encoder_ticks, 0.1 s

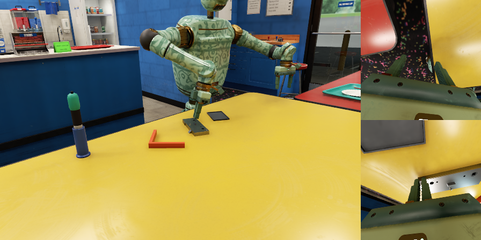R joints 113 68 -128 110 -130 91 -47, 422 -425 28, -10 -24 -97, 90 -43 1, 6. L joints 64 49 -57 110 112 -125 -109, 478 253 59, -1 1 -100, -42 -91 0, 74. Torso joints 239. Base. Camera 1206 -1183 411, -72 61 -35, 65 76 -3
3332,2827,597,3301,573,3080,1509,6,2772,2601,1402,3295,3319,625,805,74,239,0,0,2048

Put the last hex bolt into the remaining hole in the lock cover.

3331,2827,597,3301,573,3079,1511,20,2772,2601,1402,3295,3319,625,805,74,239,0,0,2048
